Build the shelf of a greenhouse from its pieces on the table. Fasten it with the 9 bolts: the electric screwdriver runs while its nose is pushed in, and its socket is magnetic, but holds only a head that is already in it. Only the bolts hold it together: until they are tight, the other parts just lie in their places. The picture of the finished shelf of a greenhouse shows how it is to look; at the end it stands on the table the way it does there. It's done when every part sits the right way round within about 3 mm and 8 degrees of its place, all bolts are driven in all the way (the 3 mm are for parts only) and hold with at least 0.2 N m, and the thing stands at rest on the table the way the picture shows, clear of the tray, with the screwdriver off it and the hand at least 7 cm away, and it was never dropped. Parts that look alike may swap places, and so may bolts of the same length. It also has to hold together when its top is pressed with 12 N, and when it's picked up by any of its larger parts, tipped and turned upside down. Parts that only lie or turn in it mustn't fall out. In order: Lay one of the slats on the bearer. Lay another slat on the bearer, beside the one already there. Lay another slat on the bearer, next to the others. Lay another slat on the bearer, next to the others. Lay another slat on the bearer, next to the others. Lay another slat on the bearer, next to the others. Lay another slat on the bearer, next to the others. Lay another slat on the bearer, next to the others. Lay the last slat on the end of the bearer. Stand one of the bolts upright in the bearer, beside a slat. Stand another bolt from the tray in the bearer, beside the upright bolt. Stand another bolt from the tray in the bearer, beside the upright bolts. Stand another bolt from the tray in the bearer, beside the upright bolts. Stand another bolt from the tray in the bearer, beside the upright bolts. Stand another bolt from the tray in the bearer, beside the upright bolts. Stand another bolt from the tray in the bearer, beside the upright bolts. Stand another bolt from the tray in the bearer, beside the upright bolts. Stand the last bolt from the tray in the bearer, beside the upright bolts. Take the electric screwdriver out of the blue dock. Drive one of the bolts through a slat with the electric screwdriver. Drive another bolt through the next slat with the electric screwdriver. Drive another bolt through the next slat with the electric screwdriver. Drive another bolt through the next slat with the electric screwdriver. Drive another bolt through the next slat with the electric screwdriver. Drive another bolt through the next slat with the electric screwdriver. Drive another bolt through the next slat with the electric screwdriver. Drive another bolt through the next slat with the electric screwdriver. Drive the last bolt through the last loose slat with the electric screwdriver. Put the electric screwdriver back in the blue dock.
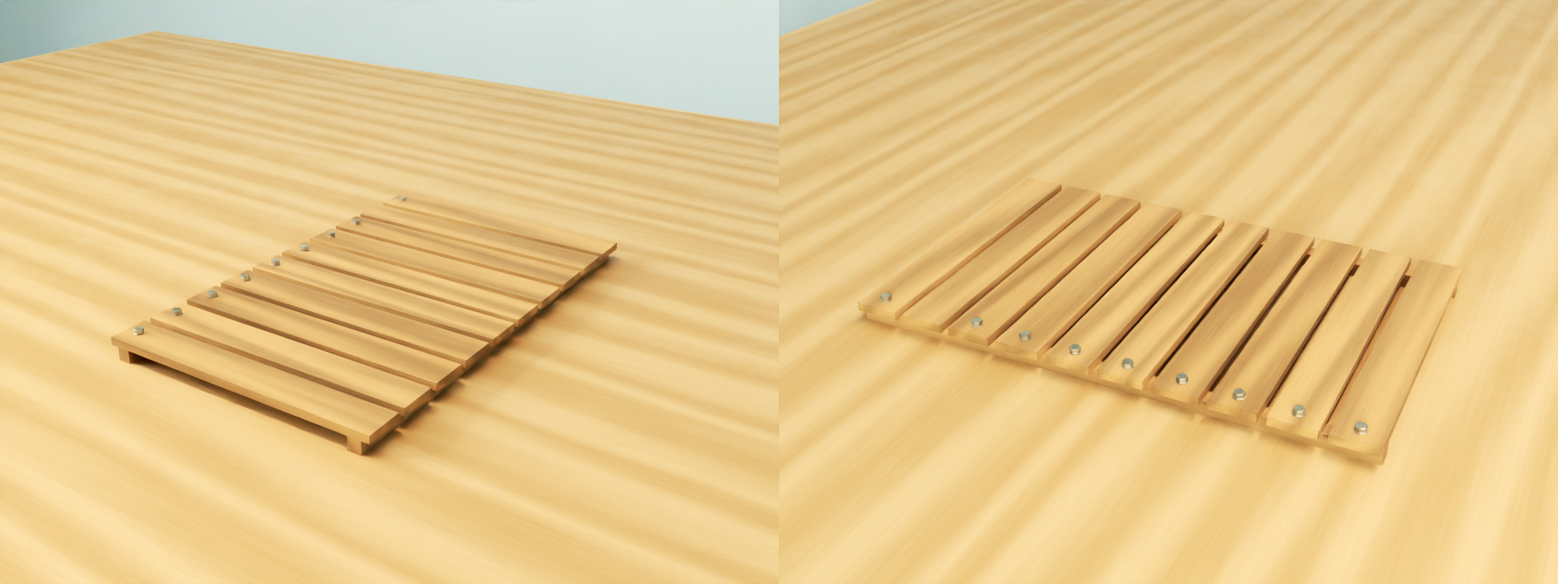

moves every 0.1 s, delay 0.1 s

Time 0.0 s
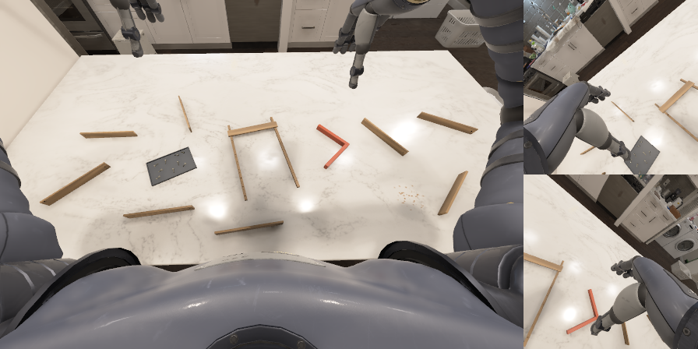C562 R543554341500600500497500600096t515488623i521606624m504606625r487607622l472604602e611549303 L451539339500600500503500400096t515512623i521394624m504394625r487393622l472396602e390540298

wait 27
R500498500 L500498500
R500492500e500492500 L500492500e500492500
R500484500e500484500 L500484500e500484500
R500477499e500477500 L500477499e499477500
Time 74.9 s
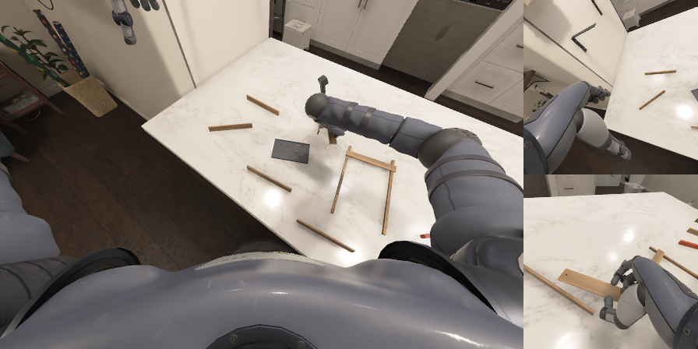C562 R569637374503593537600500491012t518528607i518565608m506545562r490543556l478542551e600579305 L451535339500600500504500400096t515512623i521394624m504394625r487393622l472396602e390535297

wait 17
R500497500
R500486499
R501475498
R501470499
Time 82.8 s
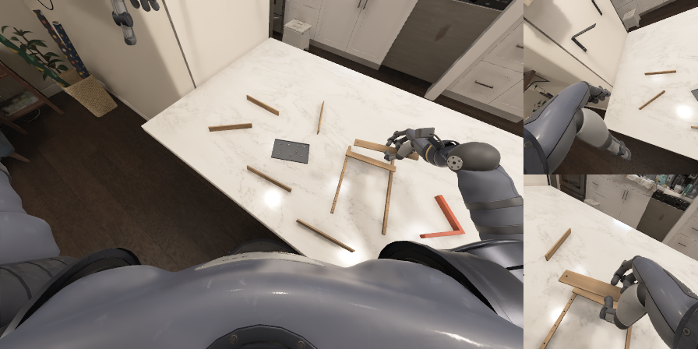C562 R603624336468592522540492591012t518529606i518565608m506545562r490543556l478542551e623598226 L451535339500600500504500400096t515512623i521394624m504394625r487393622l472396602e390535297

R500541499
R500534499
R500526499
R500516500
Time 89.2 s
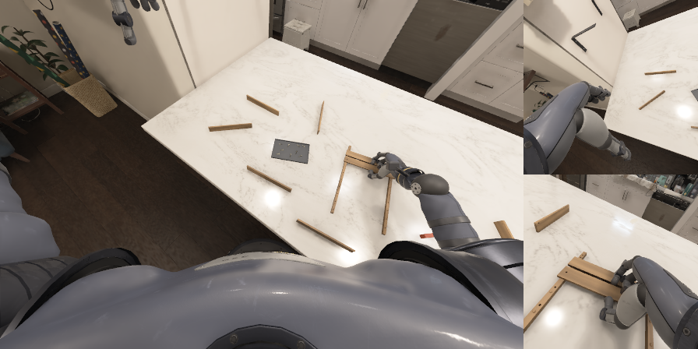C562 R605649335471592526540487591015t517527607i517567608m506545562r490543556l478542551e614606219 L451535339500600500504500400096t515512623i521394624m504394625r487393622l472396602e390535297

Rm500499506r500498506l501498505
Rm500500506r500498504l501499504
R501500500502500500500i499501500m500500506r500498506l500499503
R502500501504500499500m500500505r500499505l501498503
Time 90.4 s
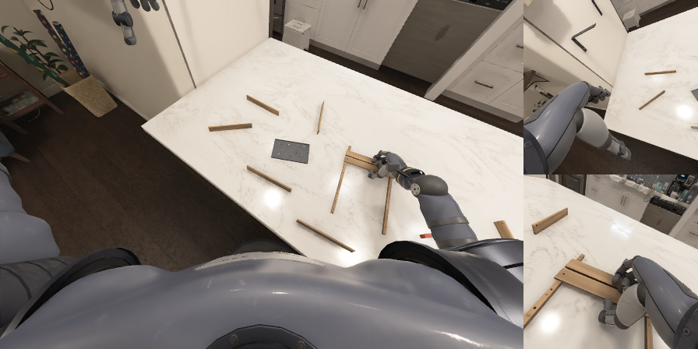C562 R606649336472591529539483590018t517524606i517570608m506543574r490540566l479539559e613607219 L451535339500600500504500400096t515512623i521394624m504394625r487393622l472396602e390535297

R500499499
R499498499
R498494499499500501500
R497490500497500502500
R498491500496500502500
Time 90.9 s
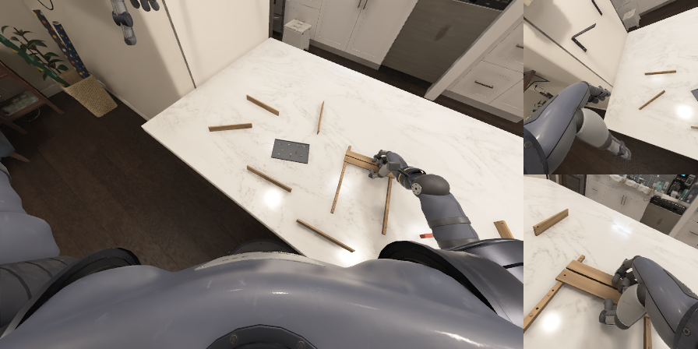C562 R605647336471592528539484591018t517524606i517570608m506543574r490540566l479539559e613607219 L451535339500600500504500400096t515512623i521394624m504394625r487393622l472396602e390535297

hold
hold
hold
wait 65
R500498500
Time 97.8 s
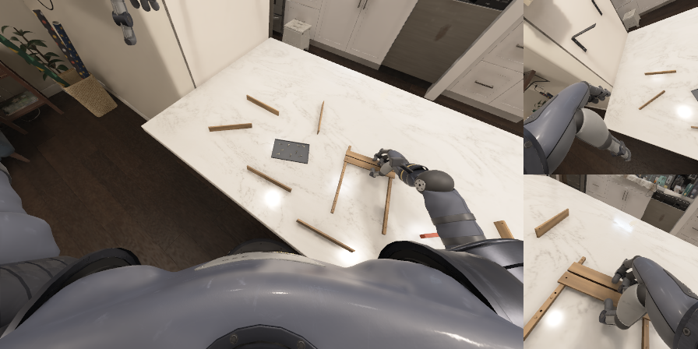C562 R605645336470592526540487591018t517524606i517570608m506543574r490540566l479539559e615606220 L451535339500600500504500400096t515512623i521394624m504394625r487393622l472396602e390535297

R500496500
R499491500t501504500i501497500e506495500
R498484499500498500500t501503499i501497499m500500499
R494478499500494500500t501505499i501495498m500500497r500500497l500500498
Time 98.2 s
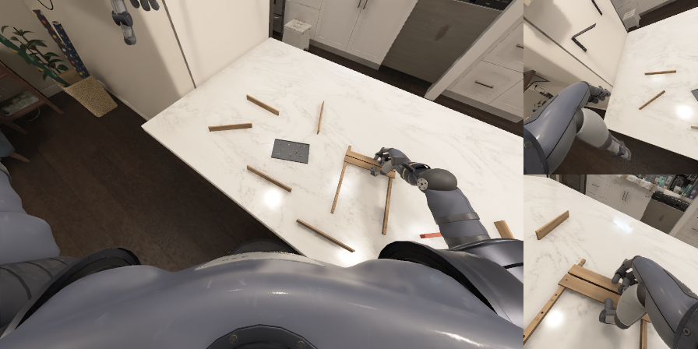C562 R604641335470592526539487591014t517527606i518568608m506543574r490540566l479539559e617603220 L451535339500600500504500400096t515512623i521394624m504394625r487393622l472396602e390535297

R486478499500488500500t500505498i500495498
R476481499500479500500t500504499i500496499m500500497r500500497l501500497
R465486497500468500500t500503499m500500497r500500497
R458489497500461500500t500502500i500498500m500500497l501501498e528461526
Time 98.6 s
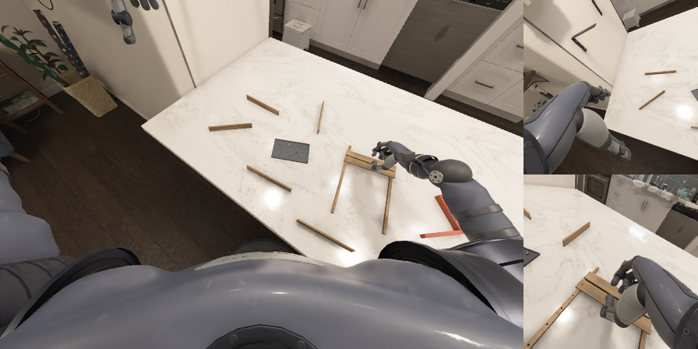C562 R597634335465592518517487598007t517531605i518563606m506543570r491540562l479539557e624596223 L451534339500600500504500400096t515512623i521394624m504394625r487393622l472396602e390535298

R455491496500460501500t500502500i500497500m500500497r500500497l500500498
R455492496500460501500t500497502i499502502m500500506r499500505l500500504
R455492496500459501500m500500506e501505542
R456492497500460501500r500501504l499500503
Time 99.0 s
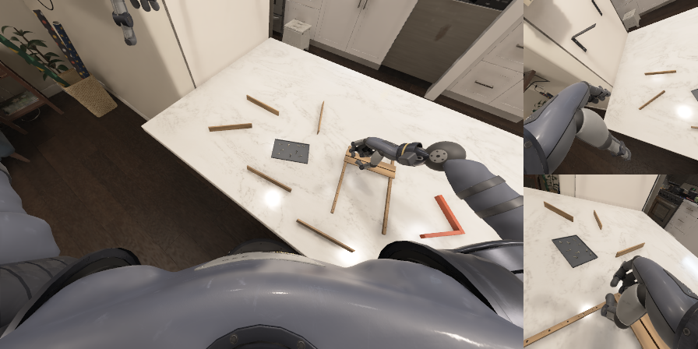C562 R578631332461592495460488591006t517532606i518563607m506543571r490540563l479539557e632583236 L451535339500600500504500400096t515512623i521394624m504394625r487393622l472396602e390535297

R459493498500464501500i500501500r500500502l500500501
R466494498500471501500
R477495499500481500500
R488497499501490500500
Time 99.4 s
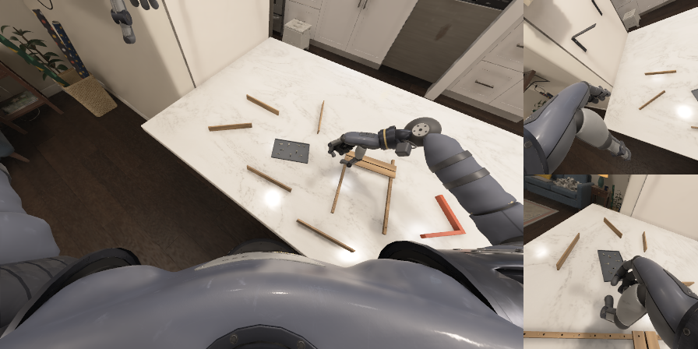C562 R562628330467592478423488563010t517530607i518565608m506543574r490540566l479539559e628591253 L451534339500600500504500400096t515512623i521394624m504394625r487393622l472396602e390535297

hold
R499500500500499500500
hold
hold
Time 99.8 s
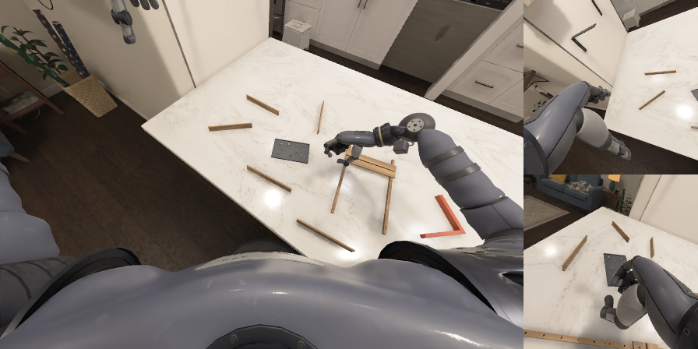C562 R560627330469592476419488558010t517530607i518565608m506543574r490540566l479539559e626593257 L451534339500600500504500400096t515512623i521394624m504394625r487393622l472396602e390535298

R500500500
R498501499500499501500
R493504499500496501500
R484508499501491501500
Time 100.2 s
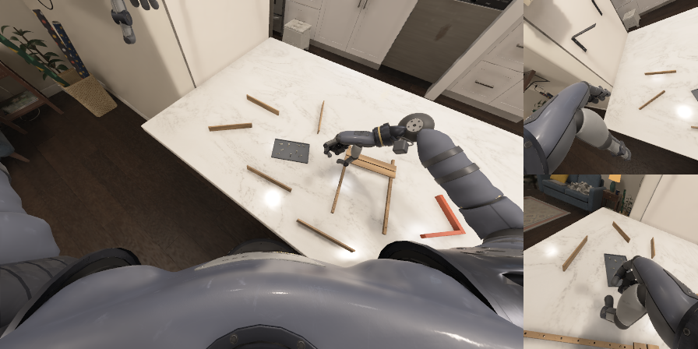C562 R559628330469592476418487556010t517530607i518565608m506543574r490540566l479539559e625594258 L451534339500600500504500400096t515512623i521394624m504394625r487393622l472396602e390535298

R475511499502487501500e487511517
R466513498503482502500e483512523
R459514496504477502500e478513530
R452514494505472502500e473513536
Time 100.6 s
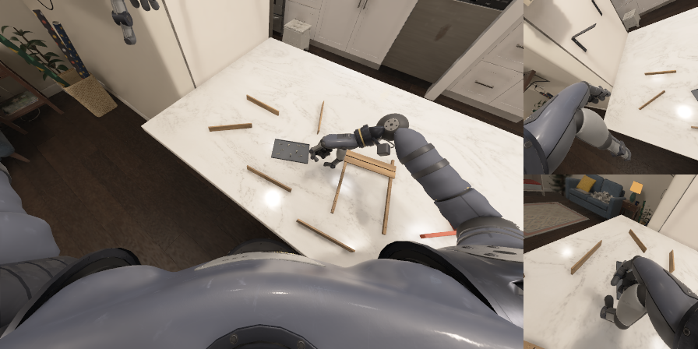C562 R548633329472592472409484537010t517530607i518565608m506543574r490540566l479539559e620598264 L451535339500600500504500400096t515512623i521394624m504394625r487393622l472396602e390535297

R448512493507468502500e469510541
R446509492508465502500e465505545
R448506491510463501500e462499547
R453504491510462499500e461493546
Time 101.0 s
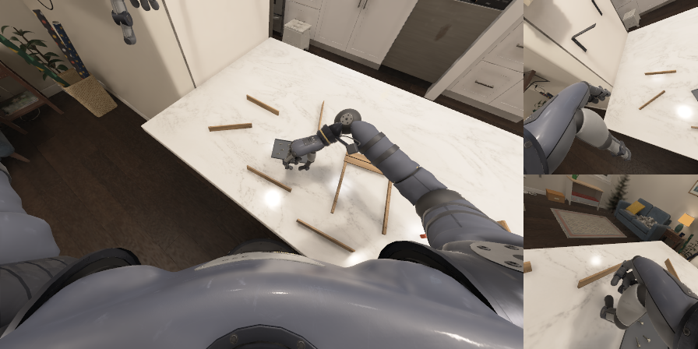C562 R527638325484594471403480488010t517530607i518565608m506543574r490540566l479539559e607602280 L451535339500600500504500400096t515512623i521394624m504394625r487393622l472396602e390535297

R459503492510463498500e461488544
R466501493510465497500e462484540
R474500495509467496500e466481535
R482499497508471496500e469480529
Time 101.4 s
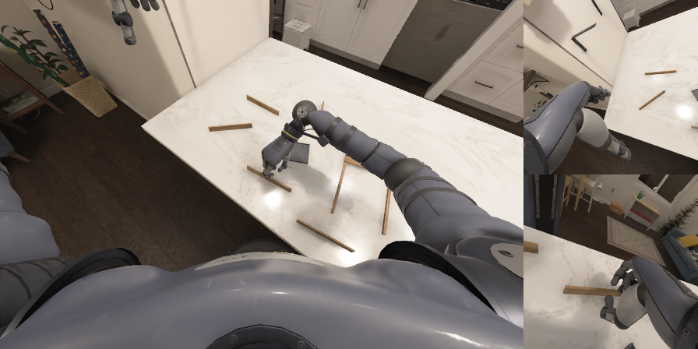C562 R511639322501598481423489437010t517530607i518565608m506543574r490540566l479539559e590598299 L451535339500600500504500400096t515512623i521394624m504394625r487393622l472396602e390535297

R488499500507477496500e475482523
R492498501505483496500
R496499500503489497500e487490511
R498499500502494499500
